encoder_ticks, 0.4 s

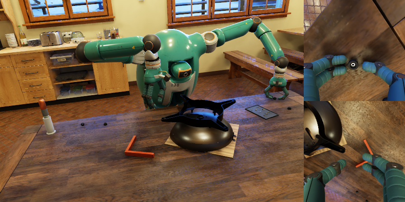R joints 101 88 -64 113 105 -95 115, 442 -300 242, 0 0 -100, 42 -91 0, 33, tips 0 -26 145, 12 25 146, -12 25 146. L joints 76 108 -97 101 -77 46 35, 338 559 2, 0 0 -100, 87 50 0, 28, tips 0 23 130, 12 -22 131, -12 -22 131. Torso joints 427. Base. Camera 1197 -618 614, -85 34 -41, 40 91 -8
3194,3054,1319,3337,3241,969,3357,33,0,-26,145,12,25,146,-12,25,146,2909,3282,941,3200,1169,2571,2443,28,0,23,130,12,-22,131,-12,-22,131,427,0,0,2048

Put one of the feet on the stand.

3194,3053,1319,3337,3240,968,3358,34,0,-26,145,12,24,146,-12,24,146,2903,3274,939,3194,1168,2562,2442,28,0,23,130,12,-23,130,-12,-22,130,427,0,0,2048
